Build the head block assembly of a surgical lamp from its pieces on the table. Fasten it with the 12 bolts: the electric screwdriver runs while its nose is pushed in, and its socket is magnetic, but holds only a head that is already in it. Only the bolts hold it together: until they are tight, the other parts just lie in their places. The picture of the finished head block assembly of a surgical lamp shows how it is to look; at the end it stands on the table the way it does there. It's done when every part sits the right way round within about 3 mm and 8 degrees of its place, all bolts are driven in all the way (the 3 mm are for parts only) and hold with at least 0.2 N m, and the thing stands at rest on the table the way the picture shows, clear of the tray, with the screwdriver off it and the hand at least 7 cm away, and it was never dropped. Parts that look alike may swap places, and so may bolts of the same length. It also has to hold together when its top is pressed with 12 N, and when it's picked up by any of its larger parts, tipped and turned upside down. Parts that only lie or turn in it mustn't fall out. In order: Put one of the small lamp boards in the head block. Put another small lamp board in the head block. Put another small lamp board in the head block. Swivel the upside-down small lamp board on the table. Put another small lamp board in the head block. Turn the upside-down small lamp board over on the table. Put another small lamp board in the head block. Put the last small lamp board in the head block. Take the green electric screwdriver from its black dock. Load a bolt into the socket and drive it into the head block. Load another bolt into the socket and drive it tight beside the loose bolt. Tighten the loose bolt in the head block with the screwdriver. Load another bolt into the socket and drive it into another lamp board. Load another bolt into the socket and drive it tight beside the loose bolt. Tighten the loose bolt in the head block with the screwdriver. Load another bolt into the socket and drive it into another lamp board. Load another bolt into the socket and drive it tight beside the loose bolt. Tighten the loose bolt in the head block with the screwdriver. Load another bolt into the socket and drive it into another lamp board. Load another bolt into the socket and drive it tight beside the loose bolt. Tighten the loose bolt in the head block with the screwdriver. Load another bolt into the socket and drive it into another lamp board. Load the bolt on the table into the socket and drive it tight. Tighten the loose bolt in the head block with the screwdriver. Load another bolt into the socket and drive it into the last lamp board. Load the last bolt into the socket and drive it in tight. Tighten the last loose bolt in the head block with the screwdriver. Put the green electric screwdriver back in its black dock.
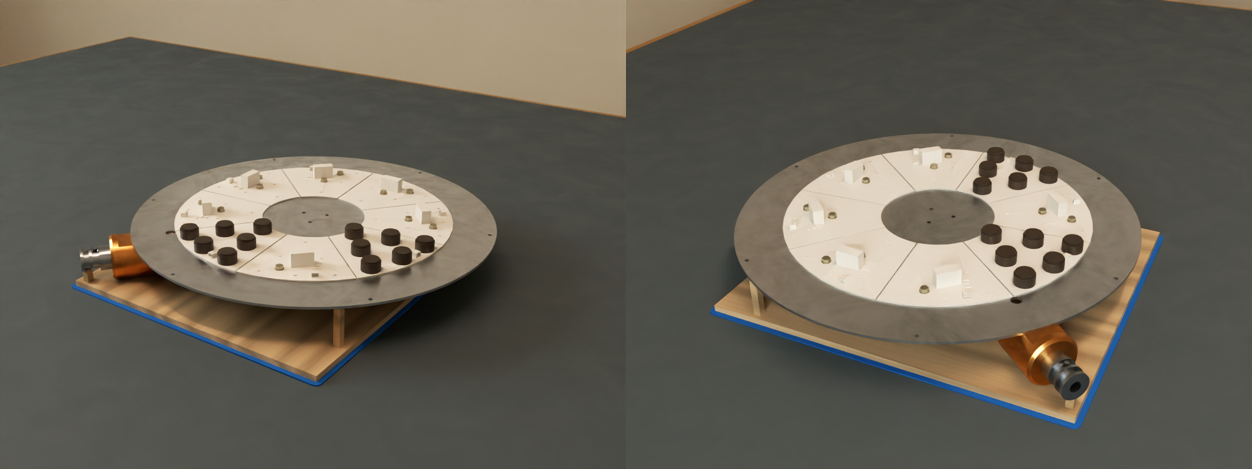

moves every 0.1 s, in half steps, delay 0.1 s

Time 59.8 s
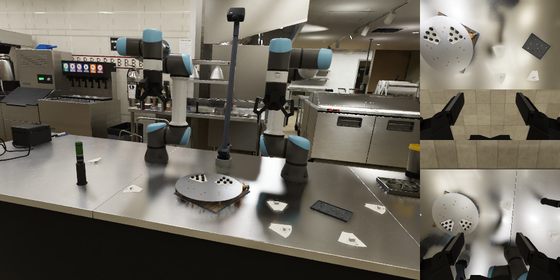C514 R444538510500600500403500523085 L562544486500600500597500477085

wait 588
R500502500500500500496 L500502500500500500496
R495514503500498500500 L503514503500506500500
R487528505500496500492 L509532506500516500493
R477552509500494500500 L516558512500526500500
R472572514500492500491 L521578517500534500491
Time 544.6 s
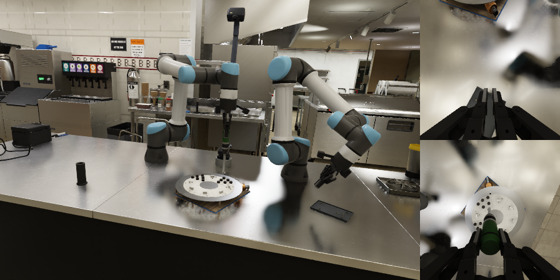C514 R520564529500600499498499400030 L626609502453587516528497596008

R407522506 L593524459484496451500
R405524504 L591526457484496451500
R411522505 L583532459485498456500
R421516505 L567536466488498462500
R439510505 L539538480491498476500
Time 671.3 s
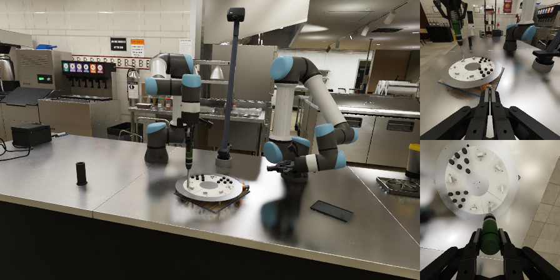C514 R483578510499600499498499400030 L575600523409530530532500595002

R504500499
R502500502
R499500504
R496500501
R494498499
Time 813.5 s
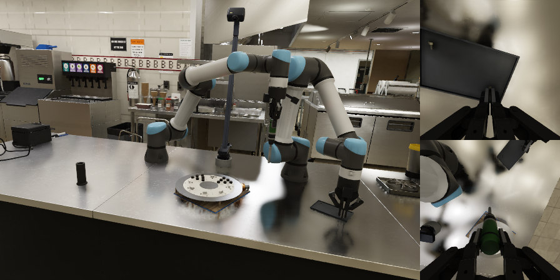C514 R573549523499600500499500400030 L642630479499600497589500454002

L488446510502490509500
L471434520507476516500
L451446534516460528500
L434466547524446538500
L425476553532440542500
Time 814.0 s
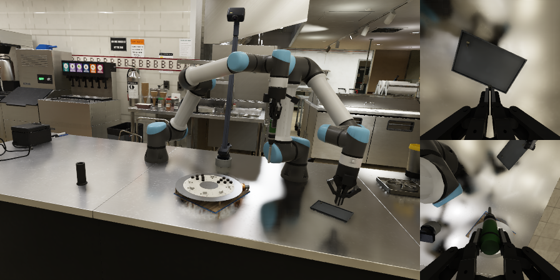C514 R573549523499600500499500400030 L635617483487599501595512471002

L423476553538440543500
L425480551544442542500
L423480553549444539500
L425478553553448536500
L426474555557450537500
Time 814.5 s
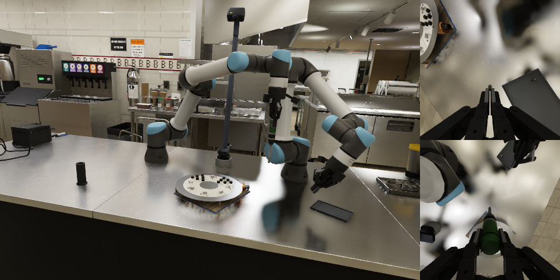C514 R573549523499600500499500400030 L613610499445582517580546539002

L427474554562456536500
L425474553564460535500
L427472552569464532500
L429472552569470530500
L425476551563476528500
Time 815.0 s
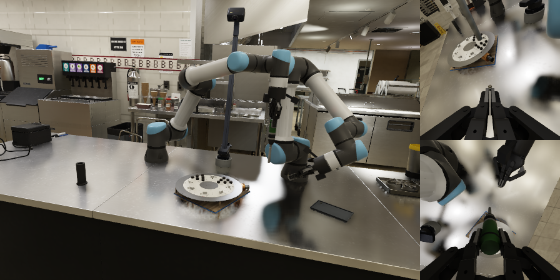C514 R573549523499600500499500400030 L593603513417548528543525587002

L425482545554484522500
L439490534536492514500
L456498521
L471500510
L483500504
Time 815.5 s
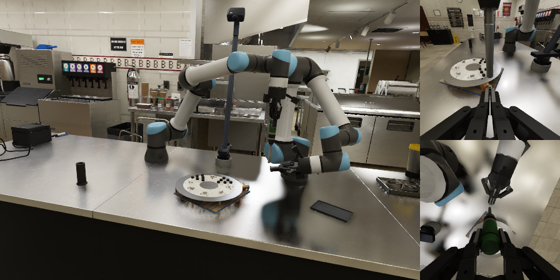C514 R573549523499600500499500400030 L577600522409527531532500595002

L491500502
hold
hold
hold
hold
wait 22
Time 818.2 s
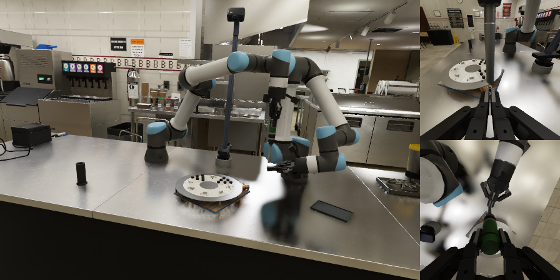C514 R573549523499600500499500400030 L575600523409526531532500595002

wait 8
R496506501
R492516500
R494518499
R498512500
R502504500
R504502499 L500498500
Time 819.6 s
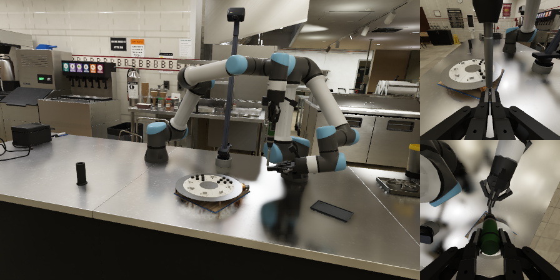C514 R572552523499600500499500400030 L575600523409526531532501595002

R500502498
R495502497
R494502501
R497502505
R502502509
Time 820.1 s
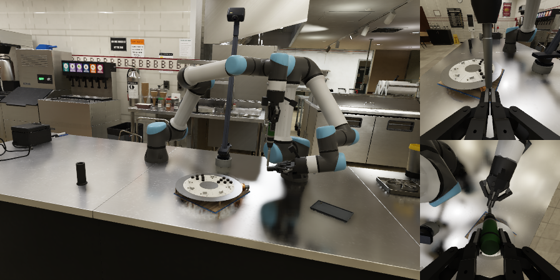C514 R572552523499600500498500400030 L575600523409526531532500595002

R507502506
R504500499
R501498496
R497498497 L500500500
R498498500500504498500
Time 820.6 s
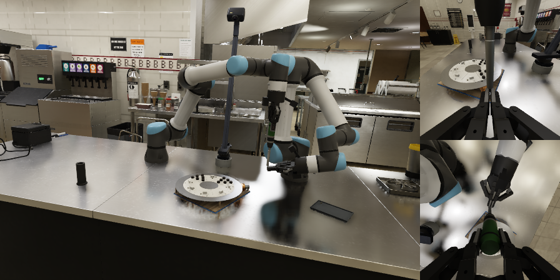C514 R572553523498600500499500400030 L575600523409526531532500595001

R500498502500524500500
R502500500500550500500
R502500500500576500500
R502500500500592500500
R502500500500600500500
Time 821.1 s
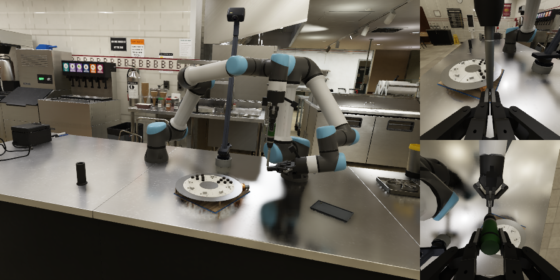C514 R572553524498600500464500407030 L575600523409526531532500595002

R500500500500598500500
R500500500500592500500
R500500500500574500500
R500500500500518500500
R500498500500458500500
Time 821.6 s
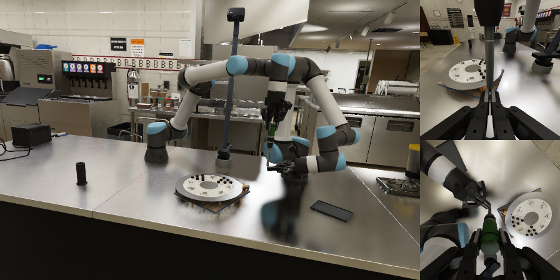C514 R572553524499600501405499468030 L575600523409526531532500595002

R500498500500426500500
R500500498500414500500
R500500498500420500500
R500500500500432500500
R500500500498460500500
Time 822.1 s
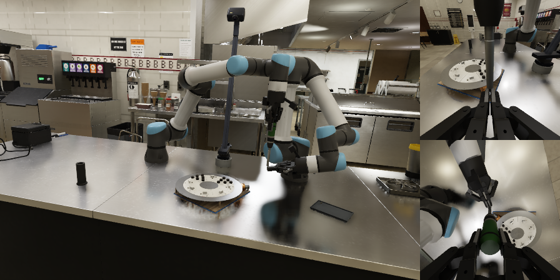C514 R572553523498600501442499419030 L575600523409526531532500595002

R500500500500486500500
hold
hold
hold
hold
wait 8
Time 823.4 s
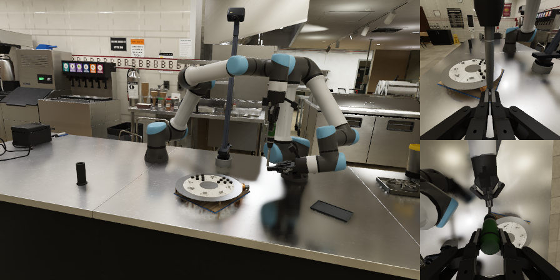C514 R572553524498600500458500409030 L575600523409526531532500595002

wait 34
L500500500500500502503
hold
R494498501 L507498497
R479494502 L520496492
R459496499 L531492480
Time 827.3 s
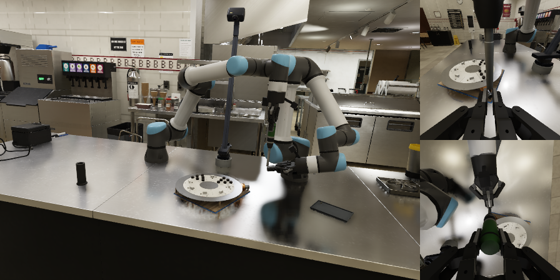C514 R571553524498600500458500409030 L576600522408526531532501595008

R439510487 L537490455496500499500
R424524475 L535494434484504499500
R415530469500500500500 L523502423466512499500
R415530467498500500500 L515508430449518499500
R414532465 L519512451435522498500
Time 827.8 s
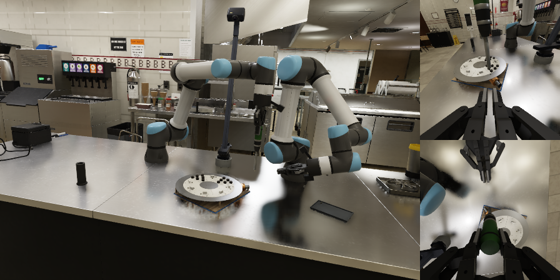C514 R553558518499600500458500409030 L584599507411532531538518591008

R412534462 L527516471429526497500
R414534463 L531516482427530496500
R417534465 L531514488429534497500
R423530467 L532514493431538495500
R432526473 L532514495434542494500
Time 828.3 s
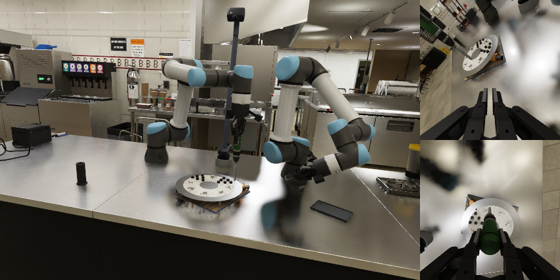C514 R531567509499600500458500409030 L591602501419551527557562554008

R447522480 L533516499434544492500
R464514486 L534516501437548490500
R477506491 L534514503441550491500
R489502495 L534514505443552489500
L533514507445556488500
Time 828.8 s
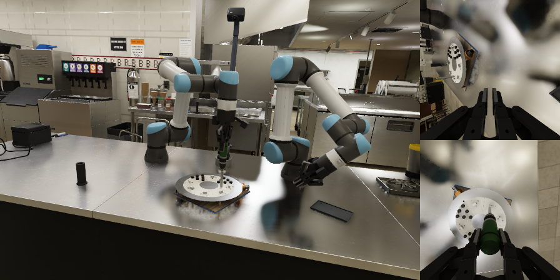C514 R518573504499600500458499409030 L602607500435573521569569476008

L533514509449558489500
R500498502 L534514512452562487500
L536514512454562486500
R500498500 L538514514456566486500
L538514514460566485500
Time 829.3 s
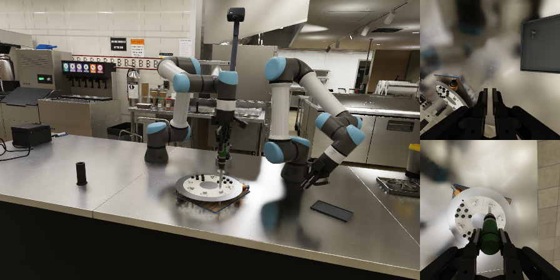C514 R518573504499600500458499409030 L611611503454587515542537417008

L537514516463568484500
L537512516467568483500
L537512516470572479500
L537514516474572480500
L537514516478574479500
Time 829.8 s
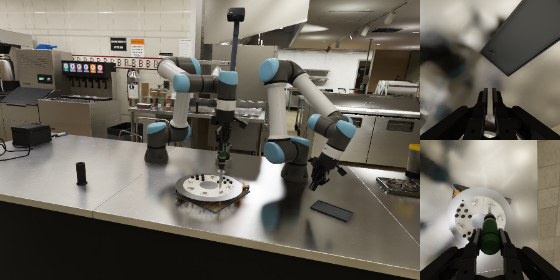C514 R518573504499600500458499409030 L621614507474596509489507401008

L537516516480570477500
L533522517484568478500
L525530516490556481500
L514534509494530489500
L505534505499510496500
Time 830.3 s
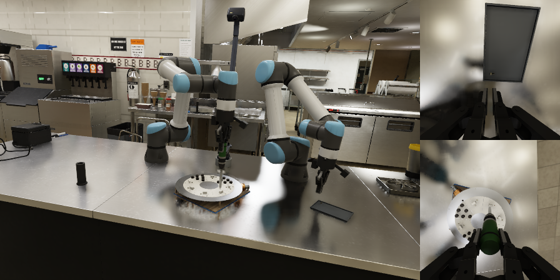C514 R518573504499600500458499409030 L630619511496600503433499426008

L500526502
L498516500
hold
hold
hold
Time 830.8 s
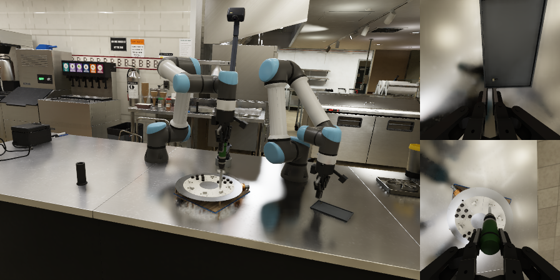C514 R518573504499600500458499409030 L631625511498600503429500429008

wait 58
R498504500 L500504500500496500500
R498512502 L498514500500486500500
R495518503 L498520498500482500500
R498514502 L503516497
R500506500 L508508493
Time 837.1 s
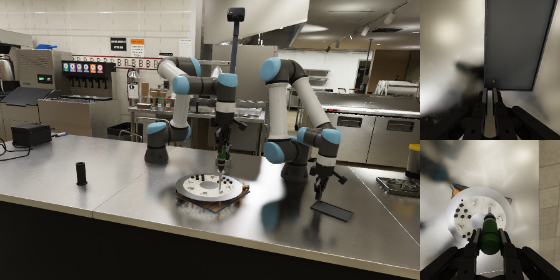C514 R517576504499600500458499409030 L631628511498600502436500423008

R500506502 L510504492
L510502490
L510500492
R500504500 L510500492
L510502490
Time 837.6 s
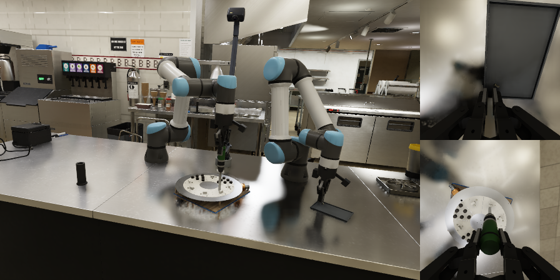C514 R517576504499600500458499409030 L633628509498600502436500423008

L506498493500496500500
L499490496500490500500
L495484495500484500500
L493486492500476500500
L494490490500472500500
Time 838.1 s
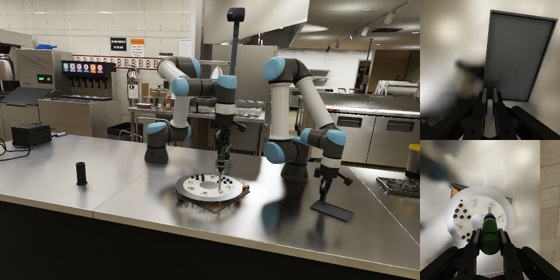C514 R517577504499600500458499409030 L634627507497600502442500419008

L495494493500478500500
L497496495500486500500
hold
hold
hold
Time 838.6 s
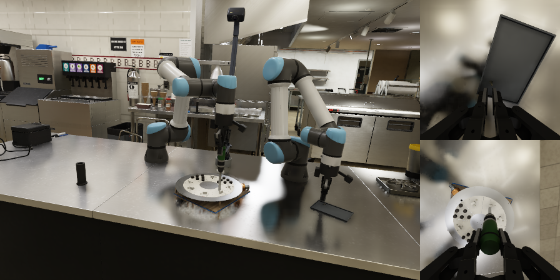C514 R517577504499600500458499409030 L633625505497600502456500410008

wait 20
R500502500 L500502500500492500500
L497512495500472500500
R500500500 L495518493500460500500
R502496500 L497520495500466500500
R502496502 L498516498500478500500
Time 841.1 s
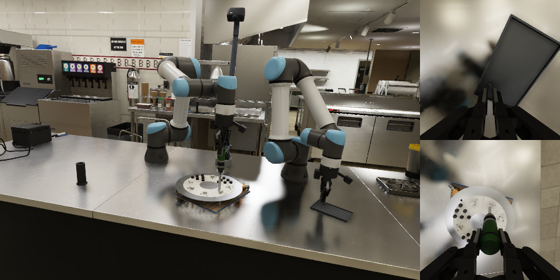C514 R517577504498600500458499409030 L632627505497600501473500404008

R499498504 L498512500
R496498501 L498508500
R495498497
R497500493
R503498497
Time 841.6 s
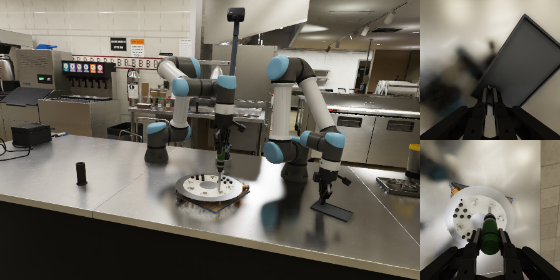C514 R517577504499600500458499409030 L632629504497600501482500402008

R504498501
R503498505
hold
hold
hold
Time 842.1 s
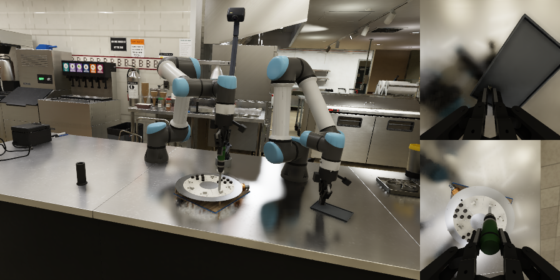C514 R517577504499600500458499409030 L632629504497600501482500402008

R500500500
hold
R500500498
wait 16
L500504500500500500495
R500500500
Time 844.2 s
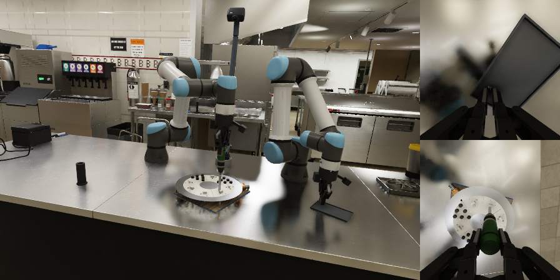C514 R517577504499600500458499409030 L632629504497600501482500402008

R500502500
R500502500
R498502500
R498500502
hold
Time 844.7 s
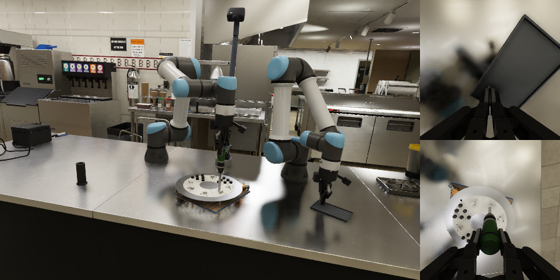C514 R517578504499600500458499409030 L632629504497600501483500402002

R500500498
R503500497
R504500499
hold
R499500504
